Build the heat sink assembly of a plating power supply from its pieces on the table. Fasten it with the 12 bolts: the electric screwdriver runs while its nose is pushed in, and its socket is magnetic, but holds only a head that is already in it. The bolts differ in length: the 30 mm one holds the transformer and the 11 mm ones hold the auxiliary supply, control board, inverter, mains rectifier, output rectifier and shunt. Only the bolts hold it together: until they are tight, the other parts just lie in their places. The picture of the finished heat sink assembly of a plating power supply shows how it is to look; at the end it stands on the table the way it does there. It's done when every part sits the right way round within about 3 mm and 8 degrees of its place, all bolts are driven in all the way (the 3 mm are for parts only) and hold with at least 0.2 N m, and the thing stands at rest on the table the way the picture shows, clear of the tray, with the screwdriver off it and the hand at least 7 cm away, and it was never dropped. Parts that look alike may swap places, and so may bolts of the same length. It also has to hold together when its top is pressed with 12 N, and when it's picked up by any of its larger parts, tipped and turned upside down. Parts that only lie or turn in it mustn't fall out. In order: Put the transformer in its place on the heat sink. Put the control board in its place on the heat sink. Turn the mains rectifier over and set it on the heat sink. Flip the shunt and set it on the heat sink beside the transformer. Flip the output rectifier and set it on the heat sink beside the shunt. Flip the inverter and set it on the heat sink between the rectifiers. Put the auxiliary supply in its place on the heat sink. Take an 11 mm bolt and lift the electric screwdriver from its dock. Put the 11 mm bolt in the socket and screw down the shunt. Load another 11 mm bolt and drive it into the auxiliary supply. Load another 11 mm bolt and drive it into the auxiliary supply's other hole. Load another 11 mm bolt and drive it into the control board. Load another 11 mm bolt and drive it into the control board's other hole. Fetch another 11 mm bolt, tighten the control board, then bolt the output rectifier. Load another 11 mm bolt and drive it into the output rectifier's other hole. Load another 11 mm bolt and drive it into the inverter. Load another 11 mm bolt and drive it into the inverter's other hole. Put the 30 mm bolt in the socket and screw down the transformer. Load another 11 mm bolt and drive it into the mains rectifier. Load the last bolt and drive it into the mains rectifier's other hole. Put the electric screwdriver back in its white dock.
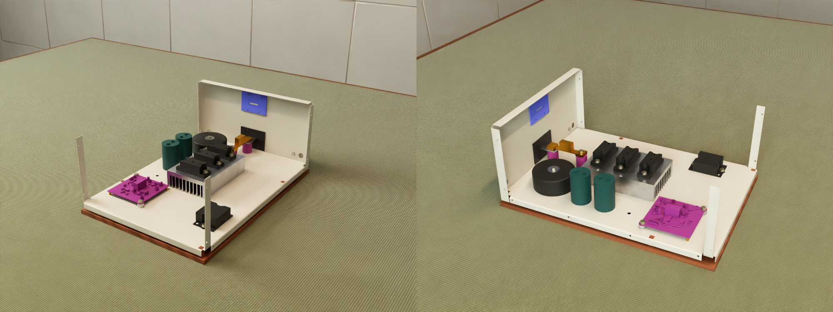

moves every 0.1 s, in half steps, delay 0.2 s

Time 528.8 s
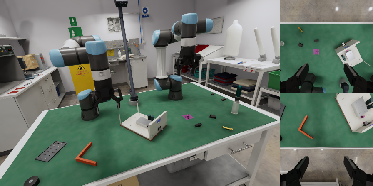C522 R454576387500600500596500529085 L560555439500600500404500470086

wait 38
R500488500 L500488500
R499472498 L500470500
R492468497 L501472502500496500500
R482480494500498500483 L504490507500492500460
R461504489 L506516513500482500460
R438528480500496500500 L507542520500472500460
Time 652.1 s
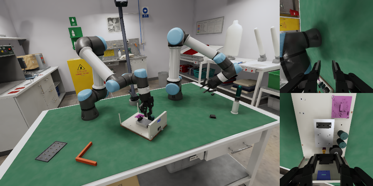C522 R501623448509599495564498577047 L624615518441572536551569448031

R493536501 L575516570481506469500
R497526500501500502500 L574518573480506467500
R499518498 L574522573480508467500
R500512500 L576524572481508469500
R500510503 L576524569481506469500
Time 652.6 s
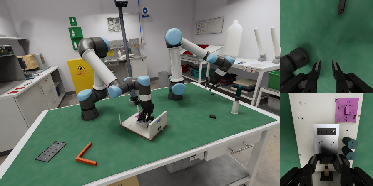C522 R499633448501600500565499576047 L645620538464591521564541435031

R500506503498500501500 L575524570481506469500
R500502500 L573524575482506468500
L563532567485506471500
L553540555487504476500
L535542534491502484500
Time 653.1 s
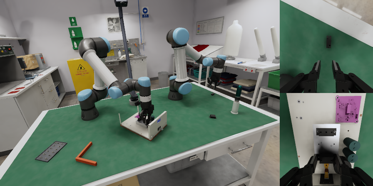C522 R499635448500600500565500576047 L666627557490599505568510427031

L517536514
L507528502
R500500500 L502518499
L499510498
hold
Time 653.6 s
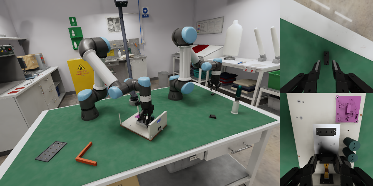C522 R499635448500600500565500576047 L672637563499600499567500426031

L500500500
hold
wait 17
R500502500 L499514498
R501504502 L497532500
R501506502 L497534500500502500500
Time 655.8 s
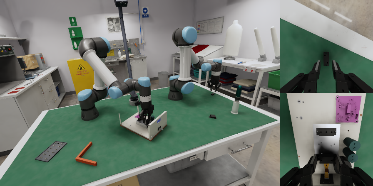C522 R499635448500600500565500576047 L672637563500600500567500426031

R500506500 L500522500
R500504500 L500514500
R500504500 L500510500
L500506500
R500502500 L500504500
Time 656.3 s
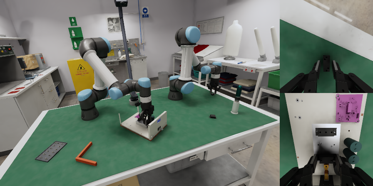C522 R499636448500600500565500576047 L671644563499600500566500425031

R500502500 L500504500
hold
L500502500
L500502500
hold
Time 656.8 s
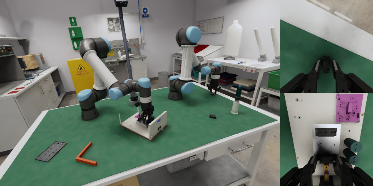C522 R499636448500600500565500576047 L672645563499600500566500425031

L500500500500500500470
hold
hold
L500502500
hold
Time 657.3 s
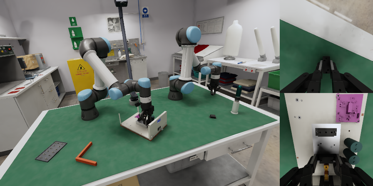C522 R499636448500600500565500576047 L672645563500600499566500425017

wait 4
L500494500
L500486500
L500478500
L500474500
L500480500
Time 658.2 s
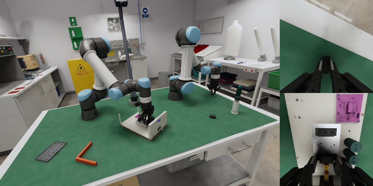C522 R499636448500600500565500576047 L671644563500600500566500425017

L500492500
hold
hold
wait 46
R500502500500500500515 L500496500
R500502500500500500504 L497482497
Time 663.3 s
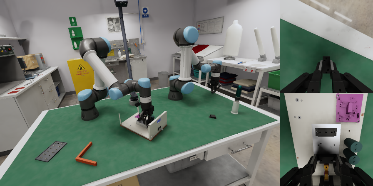C522 R499636448500600500565500576047 L671640563499600500566500425017

R500502500500500500507 L491464492503498503500
L469454474508498512500
L448450452513498521500
L433456439517496525500
R500498500 L428468435518496530500
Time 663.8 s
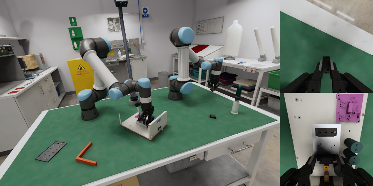C522 R499637448500600500565500576054 L667632559494600503567506426017

R500488500 L422472432519496531500
R498476501 L420474429520496533500
R501460502497500497500 L420472429520496533500
R507450502495498491505 L420470429520494533500
R511444501490498485500 L421472428520494533500
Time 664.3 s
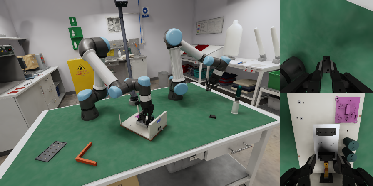C522 R499633448501600500565500576054 L646624541470593521564536432017

R513448502487498482496 L423478427520496533500
R515448505487498479500 L423478427520494533500
R515450508486496478500 L423476429520494533500
R515452505484496479500 L420474426520494533500
R515452502484496479500 L419472425522496531500
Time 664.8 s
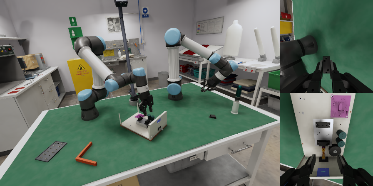C522 R502618449516598489564498577056 L625616522445575537553565445017

R515452502484498479500 L417472423522496531500
R514450507484498479500 L416474422522494531500
R515448508483496478500 L417478423522494531500
R515450508484496479500 L420480426523496530500
R517450507484498479500 L422478425525496531500
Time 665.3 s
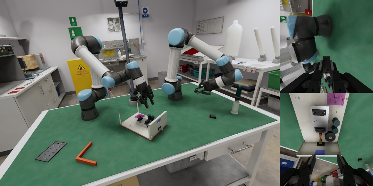C522 R506605450535590476561497579056 L603609502428550548534586462017

R518452506484498479500 L422474425525494531500
R520450504483498478500 L422472422525496531500
R520450504484498479500 L423470421523496530500
R517452504484496479500 L423472424523496530500
R517450501483496478500 L417472423525496531500
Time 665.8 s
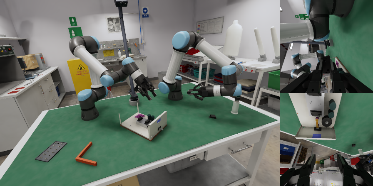C522 R511591452553577464559498581056 L582602481418518555510598483017

R518452503484498479500 L420472426526496530500
R518456503483498480500 L425472430525496529500
R518460503484498482500 L424470425525498531500
R517468501487498485500 L422470422525498531500
R517478498489500488500 L422470422526498530500
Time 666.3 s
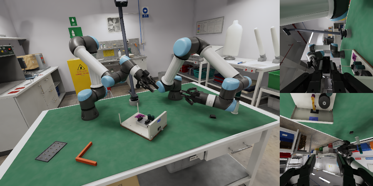C522 R516578453567559455556500583056 L561593462417485554485599504017

R516488497492500491500 L423470427526500530500
R513496494 L423472439522500526500
R513502491500498497500 L428476457518498521500
R511506491 L442478482513498515500
R508506493 L460482503
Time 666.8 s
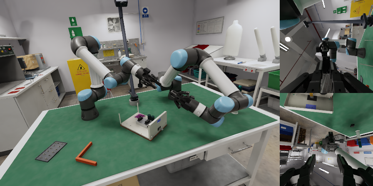C522 R520573452571551451556501583056 L540585444425456550463590523017

R505502496 L474488510
L485494507
L492498507
L497498503
hold
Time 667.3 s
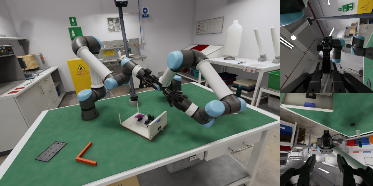C522 R521574451572550452555500583056 L531581444427450547458587527017

hold
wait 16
R503502497
R516510488
R527518482
R527518482
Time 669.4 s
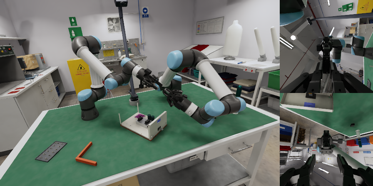C522 R522575451572550452555500583056 L531581444427450547458587527017

R519512486499500498500
R513510491
R510506494
R507504496
R505504496
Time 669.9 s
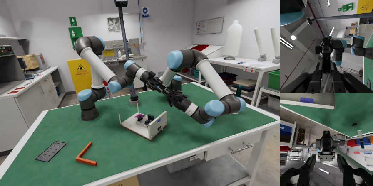C522 R527579447572550452555501583056 L531581444427450547458587527017

hold
R502502499
hold
R500500500500500500493
hold
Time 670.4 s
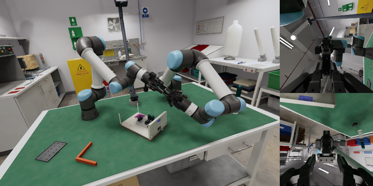C522 R529579446572550452555501583056 L531581444427450547458587527017

hold
hold
R500500500500500500497
hold
R500500500500500500490
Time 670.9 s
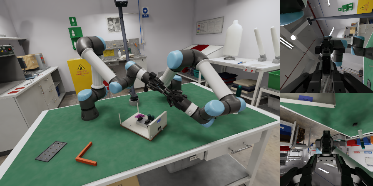C522 R529579446572550452555501583049 L531581444427450547458587527017

R500500500500500500490
R500500500500500500490
hold
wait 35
L500500500500500500515
L500500500500500500514
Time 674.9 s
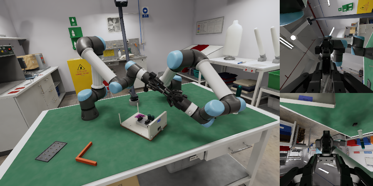C522 R529579446572550452555501583047 L531581444427450547458587527017

hold
hold
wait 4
L507504496
L522516489
R497498503 L537528481
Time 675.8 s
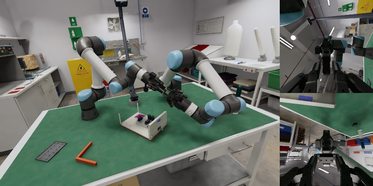C522 R529579446572550452555501583047 L531581444427450547458587527031

R488490508 L550534478495498497500
R481486514 L555534481486496493500
R476490515503500503500 L554532492477494488500
R476500513505500506500 L551530504470492484512
R472516511509502511500 L546526510467492484500
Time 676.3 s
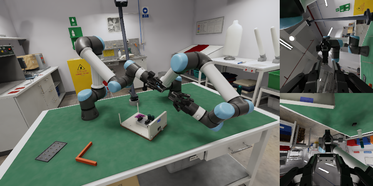C522 R526578448572550452555501583047 L542588440425454549460589522031

R470530508512502516500 L545526512466494485500
R468538506516502521500 L543524513464496483500
R469544503518502524500 L543524513464496481500
R473546502518502524500 L543522513466498482500
R474548504517502522500 L544520514464500483500
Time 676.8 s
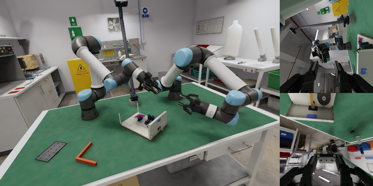C522 R519583450565562456556499583047 L555596442417481553472596491043

R473548502517502522500 L541520517464500483500
R471546504518504524500 L539522517464502483500
R473546505518504524500 L540524516464504483500
R473544505517502522500 L540522516464506481500
R471544504517502522500 L540522516466506482500
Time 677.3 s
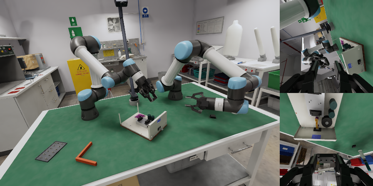C522 R511596451549580467559498581047 L567602446416511554486591460043

R472544501517504522500 L543520516466506482500
R472548501517504522500 L544520517466508482500
R473548502517504522500 L544518517466510482500
R473546502515502524500 L541520517467510481500
R471546504515502524500 L540518516467510481500
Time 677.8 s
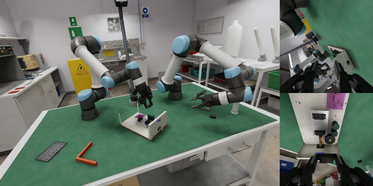C522 R503609452530593480561497579047 L578608450423540550496575434043

R470550505515504524500 L540518516467512481500
R473550502515504524500 L540520516469514479500
R474550501516504521500 L540520516469516479500
R480546501512502516500 L542520514469516479500
R489538502506502510500 L542522514470516478500
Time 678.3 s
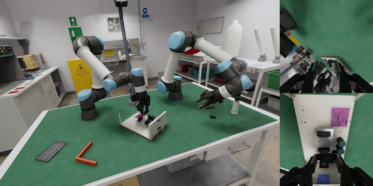C522 R495622453509599494564499577047 L590614454437566541499552414043

R496532501 L540522513473516478500
R497524500 L540522516473518478500
R497518500 L540522516472518477500
R500512500500500500500 L542520514473518475500
R501510502 L543522516476520476500
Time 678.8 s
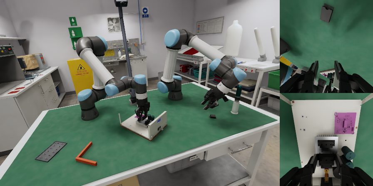C522 R492632453500600500565500576047 L601620458456585529492528404043

L540524516476520476500
L540526516478520474500
L543530516479520473500
L543534513481520475500
L540536513482520476500
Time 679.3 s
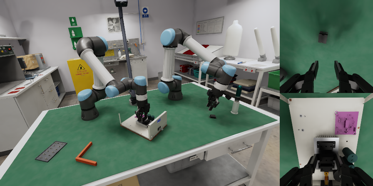C522 R492634453500600500565500576047 L613626462479597513478509403043

L533538511486516481500
L518536508491508487500
L507532505496504493500
L501524502
L500518500
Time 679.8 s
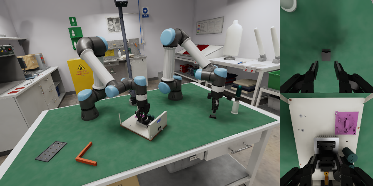C522 R492634453500600500565500576047 L623636465498600501465500406043

hold
hold
hold
hold
hold
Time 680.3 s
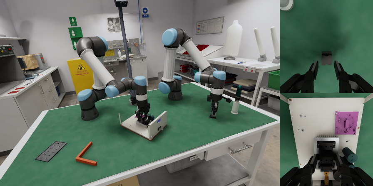C522 R492634453500600500565500576047 L623639465499600500464500407043

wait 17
R500502500 L500510500
R502506499 L500524500
R502506499 L500526500
R500506500 L499518498
L499512498
R500504500 L500508500
R500504500 L501506502
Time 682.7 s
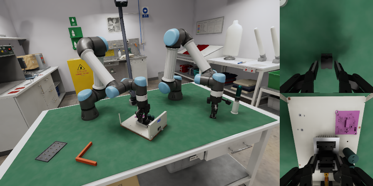C522 R492636453500600500565500576047 L623644465499600501464500407043

L500504500500500500460
R500502500 L500502500500500500460
L500500500499500498468
hold
L500502500500500500500
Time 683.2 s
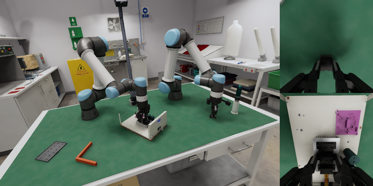C522 R492636453500600500565500576047 L623645465500600501464500407029

hold
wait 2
L500500500
L500494500
L500484500
L500476500
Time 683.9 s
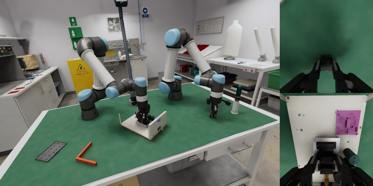C522 R492636453500600500565500576047 L623645465500600500464500407029

L500474500
L500480500
hold
hold
hold
